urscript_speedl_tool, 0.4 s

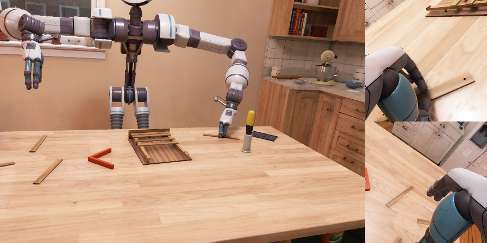R -599 235 1204, 0 100 0, 30 0 -95, 119, tips 21 -13 152, 30 130 154, 6 130 154. L 257 537 1534, -12 99 2, 18 0 98, 6, tips 24 -37 133, 27 -74 136, 8 -54 82. Base. Camera 539, 2 29 96, 100 -8 0

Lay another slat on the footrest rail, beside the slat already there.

speedl(in_tool([0.000, 0.000, 0.000, 0.00, 0.00, 0.00]), a=5) # right
rq_move(0) # right
set_thumb([0.000, 0.000, 0.000]) # right
set_index([0.000, 0.000, 0.000]) # right
set_middle([0.000, 0.000, 0.000]) # right
speedl(in_tool([0.119, -0.082, -0.080, -0.28, 0.21, -0.04]), a=5) # left
rq_move(255) # left
set_thumb([0.000, -0.002, 0.000]) # left
set_index([0.000, 0.000, 0.000]) # left
set_middle([0.000, -0.004, -0.004]) # left
set_base([0.000, 0.000, 0.000])
